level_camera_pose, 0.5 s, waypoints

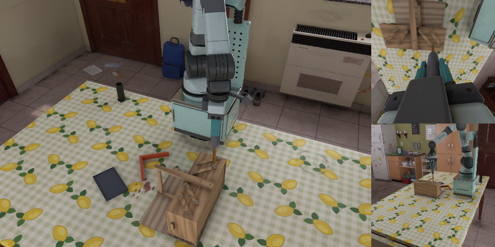R 88 632 726, 0 100 0, 17 0 99, 32. Camera 1735, -1 64 76, 100 2 0
R522658431500600500517500599032

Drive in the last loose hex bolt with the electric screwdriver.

R526658440500600500516500599018
